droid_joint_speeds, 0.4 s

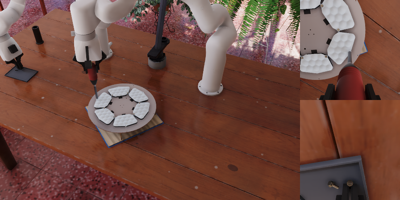R joints -32 26 -21 118 28 56 -154, 377 -655 31, 4 34 -94, -99 13 0, 2. L joints 99 37 -70 86 36 81 62, 436 -101 253, 0 0 -100, 57 -82 0, 36. Camera 1195 552 1015, -64 -32 -70, -44 90 0

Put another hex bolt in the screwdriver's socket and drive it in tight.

[0.21, -0.26, -0.08, 0.09, -0.15, 0.27, 0.76, 1.00, 0.00, 0.01, 0.01, 0.03, 0.01, -0.04, -0.01, 1.00]
